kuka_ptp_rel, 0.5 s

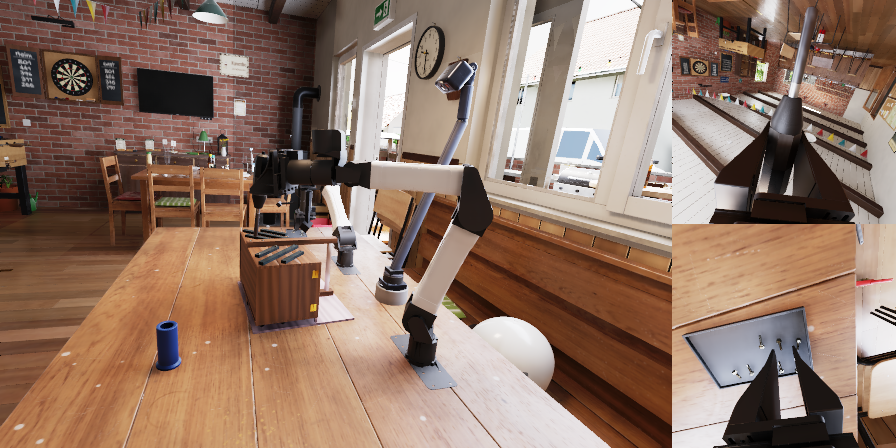R joints -81 45 64 69 90 104, 179 -763 23, 0 -3 -100, -8 -100 3, 22. L joints 33 -18 110 3 90 1, 419 70 345, 84 -54 -8, 54 84 -2, 34. Camera 474 923 483, -28 -93 -24, -96 27 7

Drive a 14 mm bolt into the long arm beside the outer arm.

R: PTP_REL {A1 0.00, A2 0.06, A3 0.03, A4 -0.01, A5 -0.48, A6 -1.08}
R: GRIP(12.5)
L: GRIP(23.4)
